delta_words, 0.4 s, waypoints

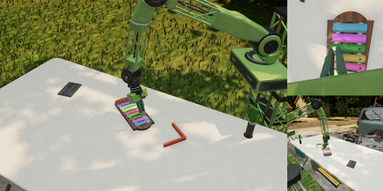R 3 1093 1330, 26 93 -25, -71 2 -70, 8. Base. Camera 1123, 1 59 81, 100 -1 0

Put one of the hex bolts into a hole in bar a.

R left 2 down 1 near 2 tipaway 0 close 8 B500500500
